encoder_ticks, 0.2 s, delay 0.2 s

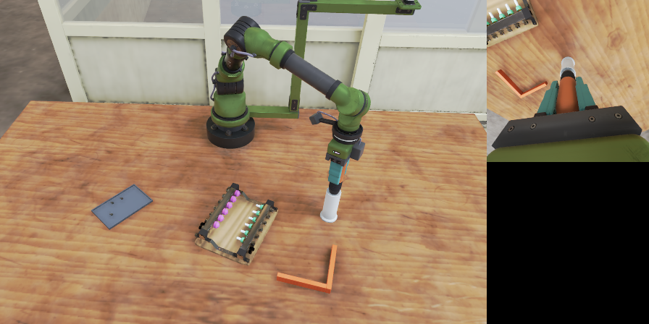R joints -11 36 45 82 -52 87 -27, 363 308 168, 0 0 -100, -86 50 0, 32. Camera 1109 109 884, -74 -4 -68, -6 100 0
1924,2462,2562,2976,1459,3036,1743,32

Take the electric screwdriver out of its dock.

1919,2442,2561,2939,1457,3096,1701,15
